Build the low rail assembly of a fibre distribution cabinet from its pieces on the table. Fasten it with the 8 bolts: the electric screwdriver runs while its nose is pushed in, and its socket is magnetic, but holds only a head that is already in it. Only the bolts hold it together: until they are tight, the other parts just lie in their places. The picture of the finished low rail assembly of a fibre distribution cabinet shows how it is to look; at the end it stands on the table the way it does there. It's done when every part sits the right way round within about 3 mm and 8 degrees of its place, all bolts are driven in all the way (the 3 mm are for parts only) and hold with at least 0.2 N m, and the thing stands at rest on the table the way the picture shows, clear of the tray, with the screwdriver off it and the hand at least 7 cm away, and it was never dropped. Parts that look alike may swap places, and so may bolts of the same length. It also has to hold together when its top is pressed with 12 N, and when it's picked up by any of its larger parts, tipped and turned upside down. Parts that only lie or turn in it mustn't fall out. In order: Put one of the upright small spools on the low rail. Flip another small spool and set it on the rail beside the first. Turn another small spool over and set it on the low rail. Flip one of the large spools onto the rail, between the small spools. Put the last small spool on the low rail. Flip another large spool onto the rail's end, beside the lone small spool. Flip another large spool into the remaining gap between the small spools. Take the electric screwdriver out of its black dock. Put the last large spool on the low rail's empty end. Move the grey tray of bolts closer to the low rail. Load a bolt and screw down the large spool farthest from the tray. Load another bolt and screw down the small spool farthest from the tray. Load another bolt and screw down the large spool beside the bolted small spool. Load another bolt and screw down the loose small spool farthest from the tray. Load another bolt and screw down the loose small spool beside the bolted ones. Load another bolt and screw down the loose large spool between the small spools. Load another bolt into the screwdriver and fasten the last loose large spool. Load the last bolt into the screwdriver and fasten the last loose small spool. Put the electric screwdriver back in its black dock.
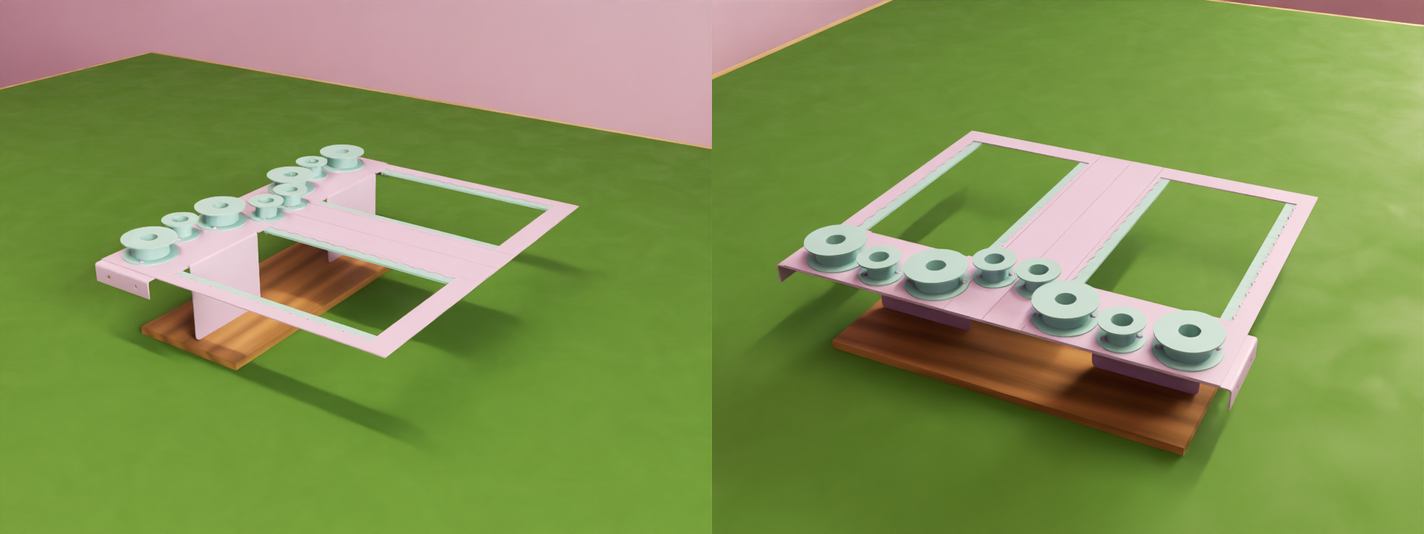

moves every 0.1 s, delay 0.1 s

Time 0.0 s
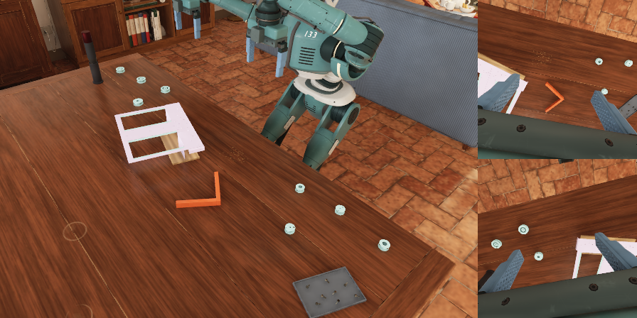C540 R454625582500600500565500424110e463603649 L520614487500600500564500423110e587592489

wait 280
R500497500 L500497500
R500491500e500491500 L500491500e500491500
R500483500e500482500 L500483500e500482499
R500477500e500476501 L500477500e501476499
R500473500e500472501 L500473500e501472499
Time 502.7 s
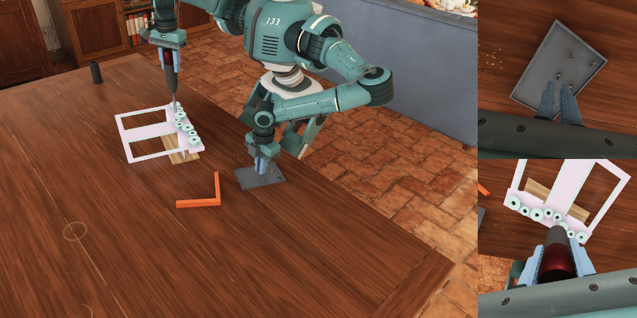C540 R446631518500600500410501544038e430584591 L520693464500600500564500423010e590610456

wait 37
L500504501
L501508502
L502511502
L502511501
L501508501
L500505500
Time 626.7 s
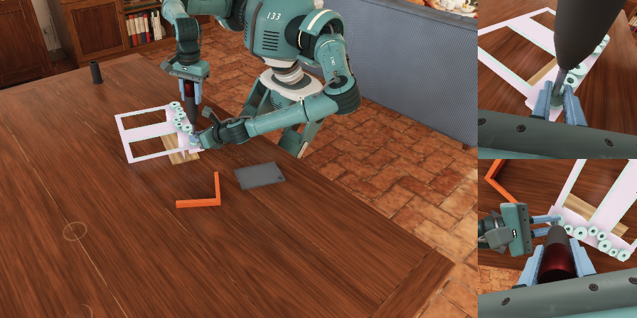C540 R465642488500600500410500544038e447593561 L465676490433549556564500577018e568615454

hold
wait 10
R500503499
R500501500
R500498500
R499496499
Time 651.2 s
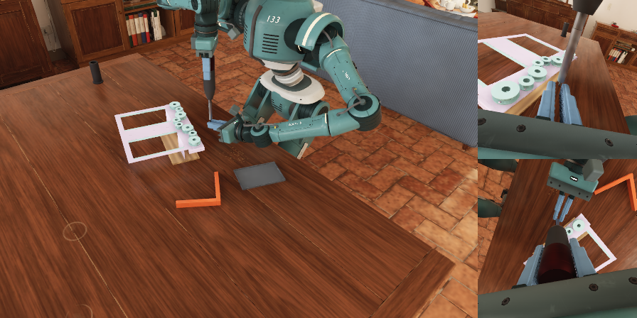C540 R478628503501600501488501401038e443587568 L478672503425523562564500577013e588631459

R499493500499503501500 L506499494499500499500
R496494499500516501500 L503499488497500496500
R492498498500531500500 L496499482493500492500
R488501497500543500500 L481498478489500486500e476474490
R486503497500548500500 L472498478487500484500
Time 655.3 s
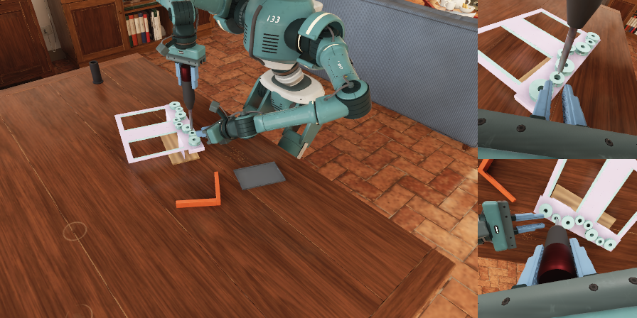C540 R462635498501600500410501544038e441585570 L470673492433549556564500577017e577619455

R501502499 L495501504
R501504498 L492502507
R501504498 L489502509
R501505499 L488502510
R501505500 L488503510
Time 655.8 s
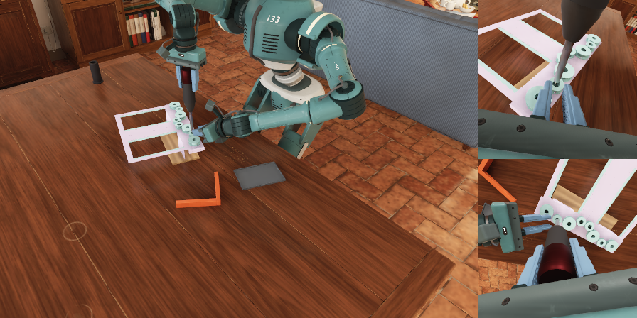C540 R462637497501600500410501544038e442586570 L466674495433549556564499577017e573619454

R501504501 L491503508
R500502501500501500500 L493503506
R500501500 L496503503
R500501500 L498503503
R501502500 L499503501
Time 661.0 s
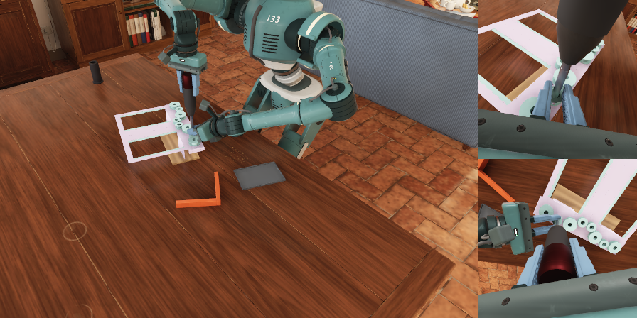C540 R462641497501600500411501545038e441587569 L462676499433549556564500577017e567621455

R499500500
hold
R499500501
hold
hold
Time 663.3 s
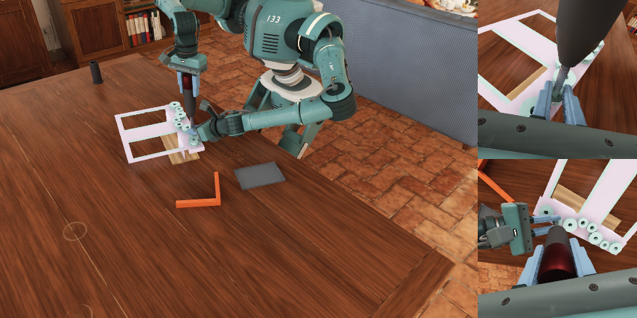C540 R463641498500600500411500545038e441588569 L462676499433549556564500577017e567621455

hold
R499504500
hold
hold
R500504499
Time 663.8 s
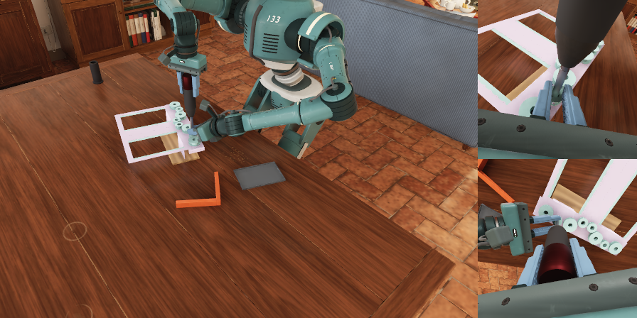C540 R462642498501600500411501545038e441588570 L462676499433549556564500577017e567621455

hold
R500504500
hold
hold
hold
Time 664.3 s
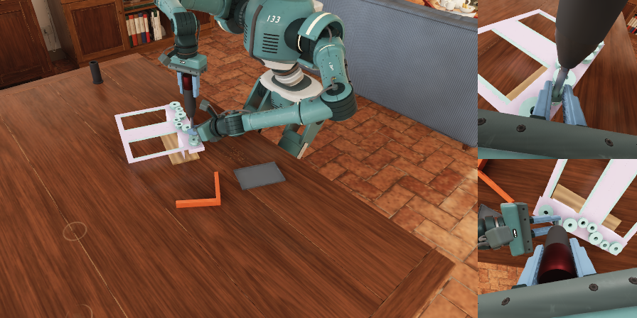C540 R463642498500600500411501545038e441588569 L462676499433549556564500577017e567621455

R500504500
hold
hold
R499504499
hold
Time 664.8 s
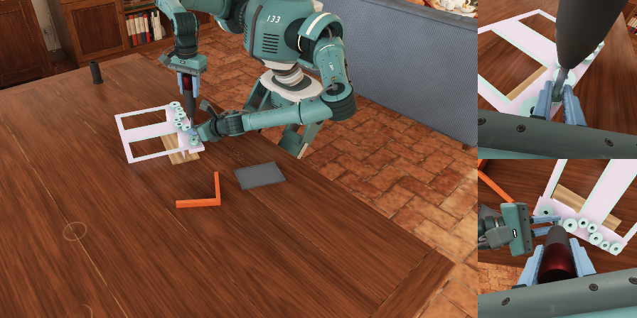C540 R463642498500600500411501545038e441588569 L462676499433549556564500577017e567621455

R500504500
R500504500
hold
hold
R500504500
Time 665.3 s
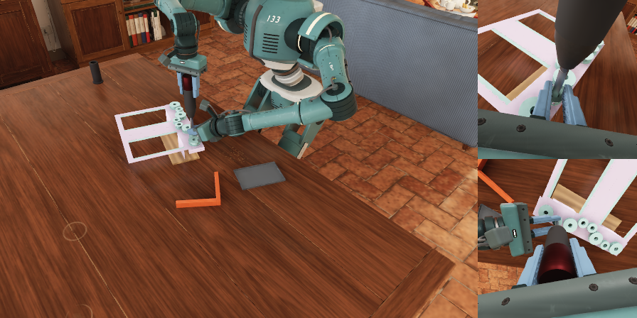C540 R462642497501600500411501545038e441588569 L462676499433549556564500577017e567621455

hold
hold
hold
R499504500
hold
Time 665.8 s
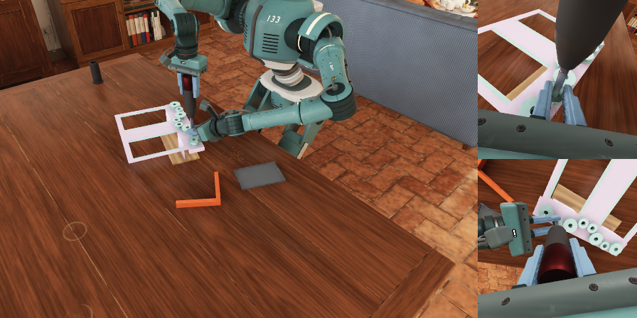C540 R463642498500600500410500544038e441588569 L462676499433549556564500577017e567621455

hold
R500504499
hold
Re495519498
hold
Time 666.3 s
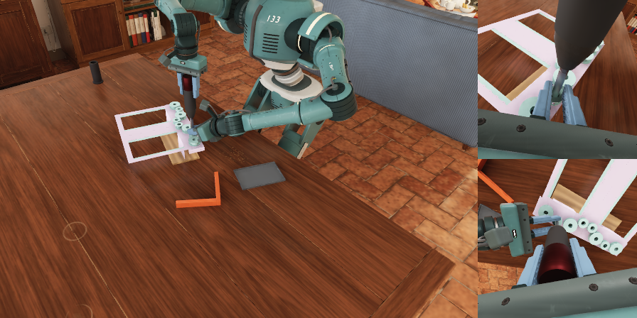C540 R463642497500600500411500545038e440591569 L462676499433549556564500577017e567621455

hold
R499504500
hold
hold
hold
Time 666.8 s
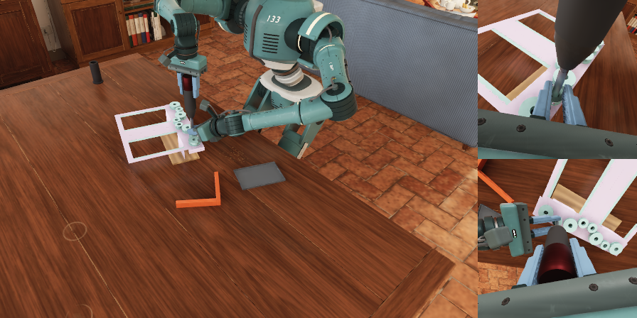C540 R462642497501600500411501545038e440593569 L462676499433549556564500577017e567621455

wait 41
R500502500
R500500500
R500496500
R500493500
R500489500
R500483500 L501501500499500499500
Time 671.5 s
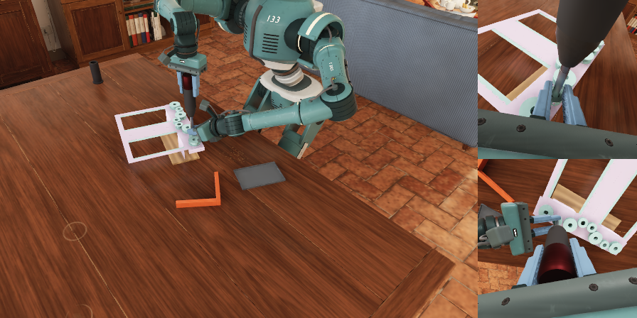C540 R462641497501600500411501545038e440592569 L462676499433549556564500577017e567621455

R500479500 L502499499
R500478500 L504496496
R500482500 L512493490
R501488500 L521491485499500499500
R501494500 L529488484495500494500
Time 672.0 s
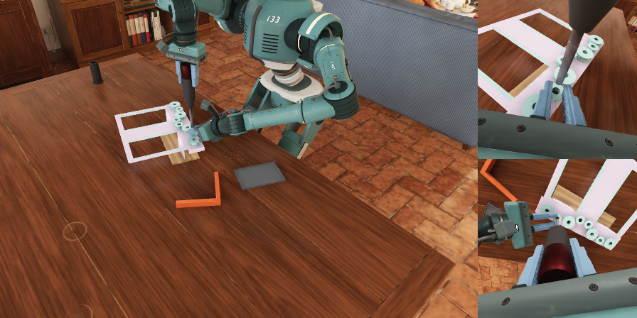C540 R462632497501600500411501545038e441588569 L464675497433550555564500577017e570619454

L535485487492500489540
L540481489488500485540
L544480489486500482540e526461507
L548477488484500480500e529473509
R500498500 L550476488484500479500
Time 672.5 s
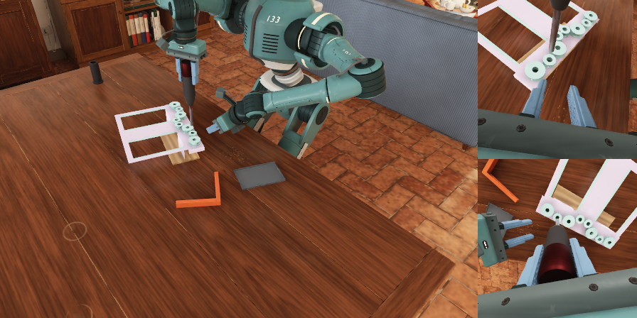C540 R462631497501600500411501545038e442587569 L483666490445570546564500577038e584602456

L551475488484500479500e526490509
L551476489484500479500
L550475488483500480500
L549474487484501480500
L545475488486501481500
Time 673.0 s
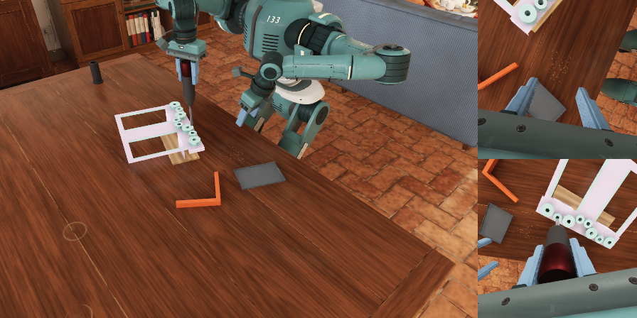C540 R462631497501600500411501545038e442587569 L510654483475595521563500577060e598596461

L539479490488500484500
L528485493491500488500
L518491496494500492500
L509495498
hold
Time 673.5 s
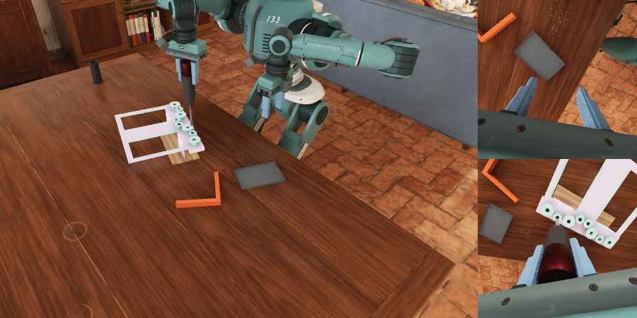C540 R462631497501600500411501545038e442587569 L527644479499600502564499577060e602594463

hold
hold
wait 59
B500496500
B500491500
B500484500
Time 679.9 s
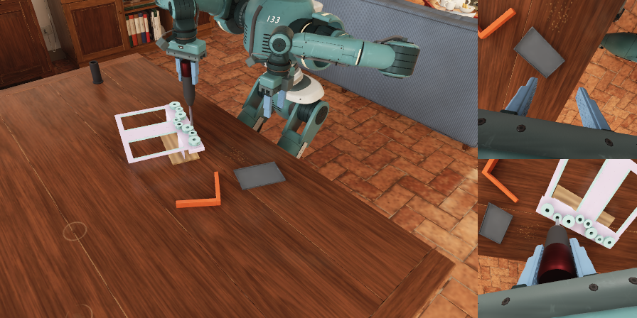C540 R462631498500600500411500545038e441587570 L527644479500600501564499577060e601594464

B500478500
B500473500
B500469500
B500466500
B500465500
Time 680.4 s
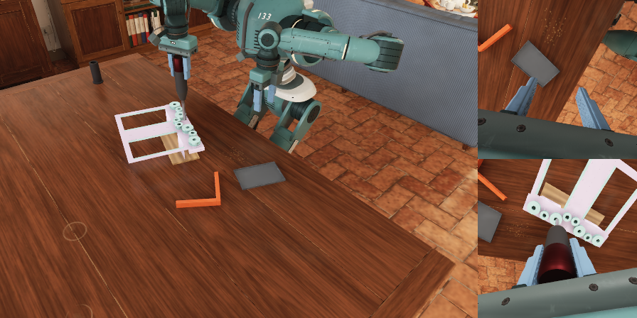C540 R454631507500600500411501545038e434587578 L520644488500600501564499577060e594594472

B500464500
B500465500
B500467500
B500470500
B500474500
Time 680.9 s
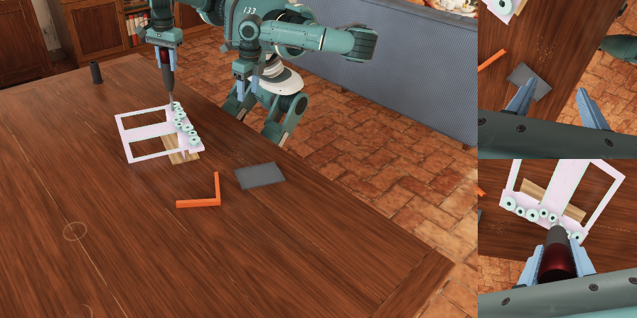C540 R442631521501600500411501545038e422587592 L508644502500600501564499577060e581594486

B500479500
B500485500
B500491500
hold
hold
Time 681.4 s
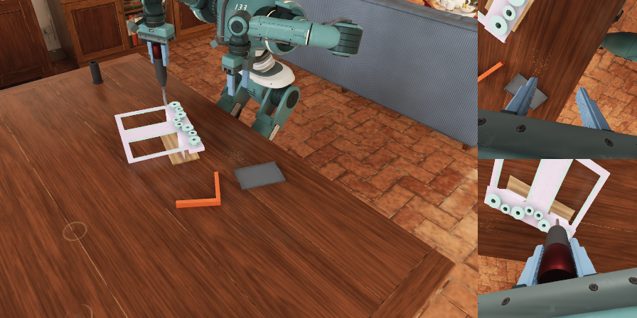C540 R435631529501600500411501545038e415587600 L501644510500600501564499577060e575594494

hold
hold
hold
hold
hold
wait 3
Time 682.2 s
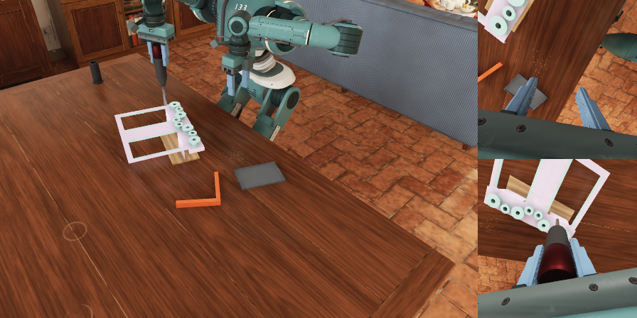C540 R436631529501600500411501545038e415587600 L501644510500600501564499577060e575594494

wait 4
R498498502 L502501498
R488495512 L512504486
R476492524 L523508472
R467493533 L531511463
R463495537 L534512460
R462497539 L536512458
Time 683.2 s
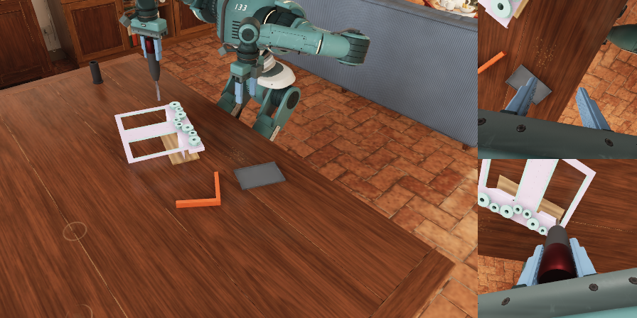C540 R427629537500600499411501545038e408587609 L509647500499600502564499577060e584603497

R463497540 L536513456
R463497540 L535514457
R462497539 L534514458
R461497538 L534512457
R461496537 L534511457
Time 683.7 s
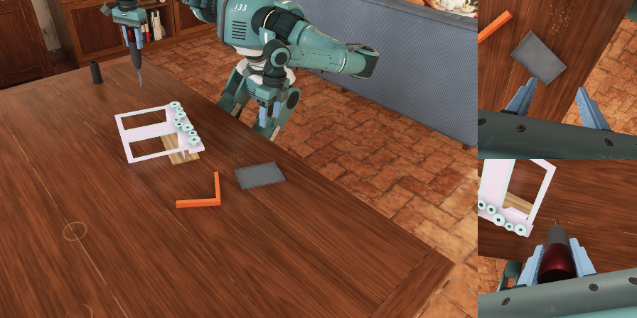C540 R407628558500600499411501545038e397589631 L527654477499600502564499577060e595616505

R461496537 L535510457
R462496537 L535511458
R463497538 L534511460e500503500
R464496538e500502533 L530510465
R462496538 L518505478
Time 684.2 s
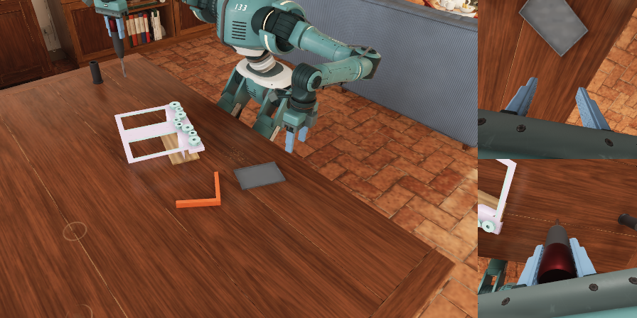C540 R387627578501600499411501545038e394593650 L545660455499600502564499577060e597618507

R461495538 L506501491
R461498538
R461497538
R462497539
R461498539
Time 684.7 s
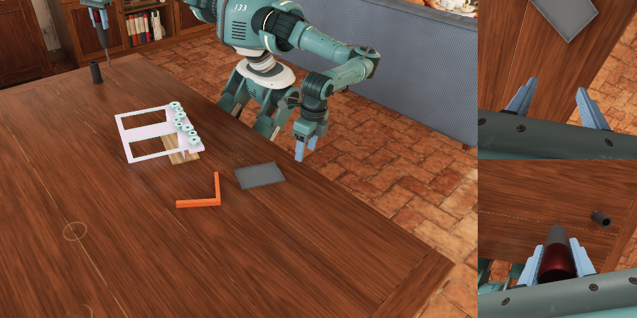C540 R366626599501600499411501545038e395595664 L549661449500600501564500577060e597617506

R461498538
R462497537
R464496537
R467498534e501496503
R479504522 Le500502500
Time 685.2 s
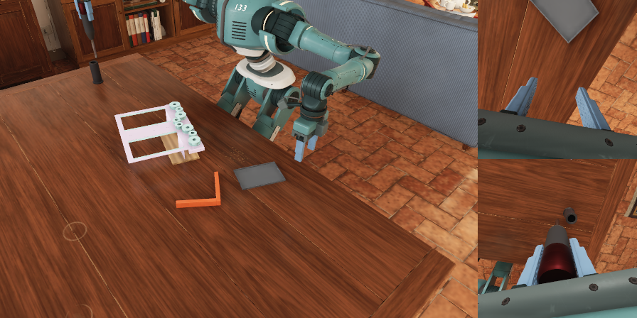C540 R346625619501600499411501545038e396596669 L549661449500600501564500577060e597617506

R491510508e500502503
R498508501 Le500504500
Re500498501
Le500504500
Re500497500
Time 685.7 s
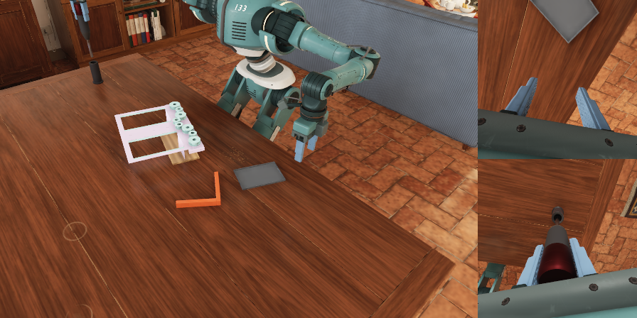C540 R340629626501600500411501545038e396597670 L549661449500600501564500577060e597617506

Le500503500
hold
hold
hold
hold
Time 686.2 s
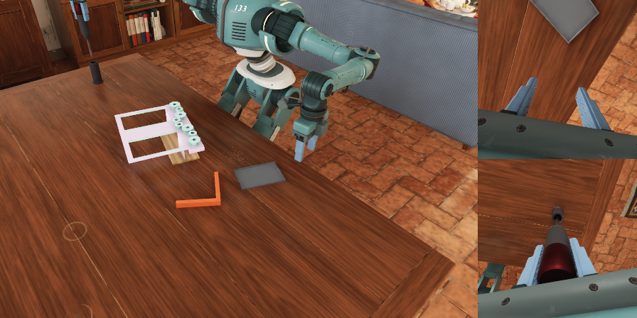C540 R340628625500600499411501545038e396597670 L549661449500600501564500577060e597617506

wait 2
R500502500
R500506500
R500513501
R500520502e501505508
R500526501
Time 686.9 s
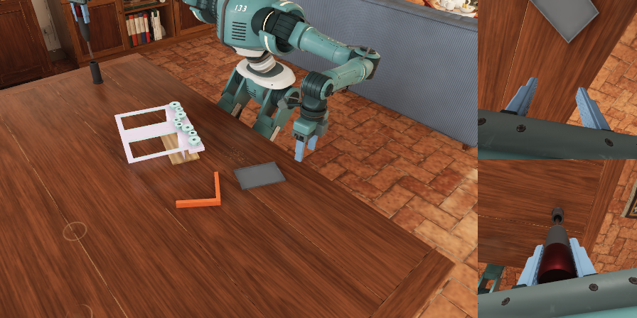C540 R340632625500600499411501545038e396599671 L549661449500600501564500577060e597617506

R500530499
R500532499
R501530499
R501526500
R502522501
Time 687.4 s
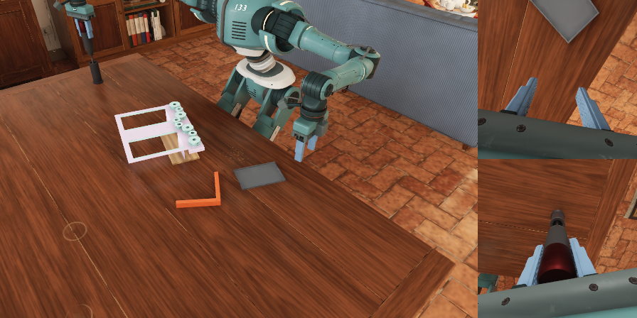C540 R340648625500600499411501545038e396604675 L549661449500600501564500577060e597617506

R501517501
R500511501
R500507501
R500505500
R500503500
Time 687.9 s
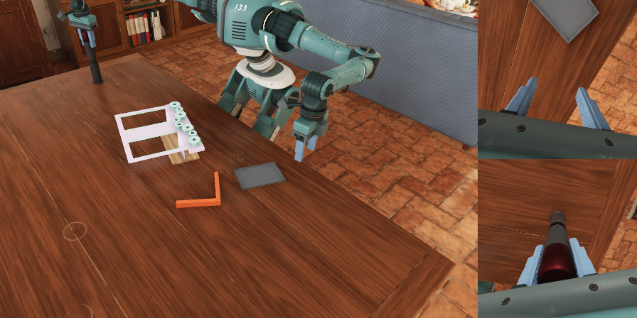C540 R340657626500600499411501545038e396607676 L549661449500600501564500577060e597617506

R501500500
hold
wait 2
R501501500500500499522
hold
hold
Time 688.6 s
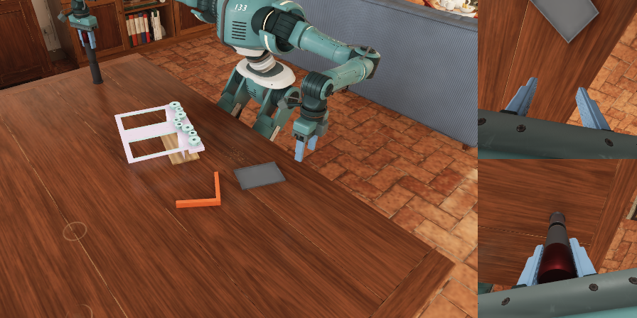C540 R340658626500600499411500545038e396607676 L549661449500600501564500577060e597617506

R500500500500500500500
hold
hold
hold
R500496501
R500490501
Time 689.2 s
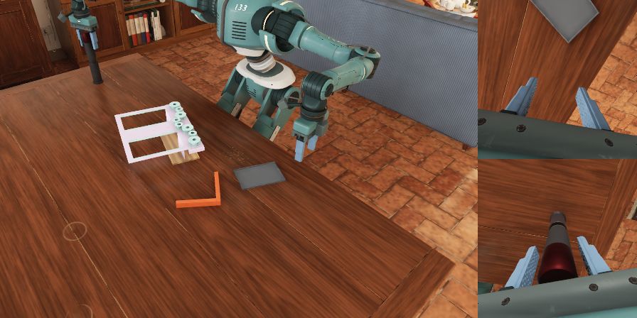C540 R340658626500600499411501545060e396607676 L549661449500600501564500577060e597617506

R500479501
R500470500
R500462499
R500459499
R500462499
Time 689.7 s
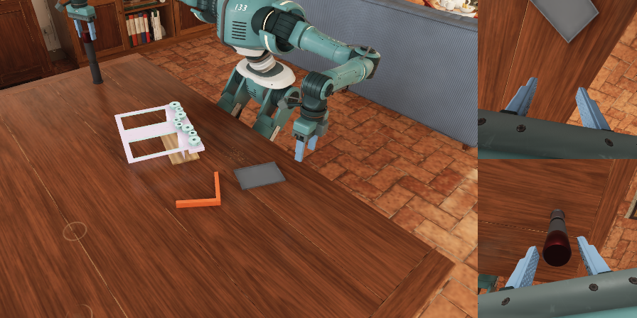C540 R340646626500600499411501545060e396604675 L549661449500600501564500577060e597617506

R500468500
R500478500
R500487500
R500494500
hold
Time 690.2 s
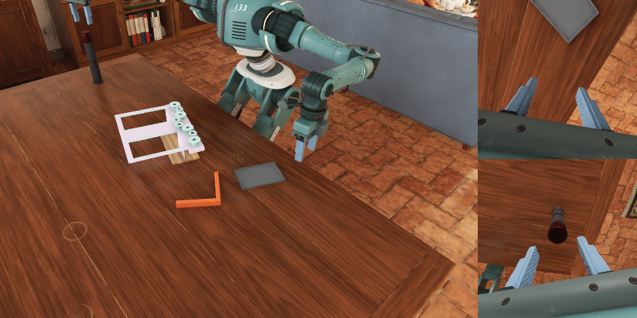C540 R340631626500600499411501545060e396599672 L549661449500600501564500577060e597617506

hold
hold
hold
hold
hold
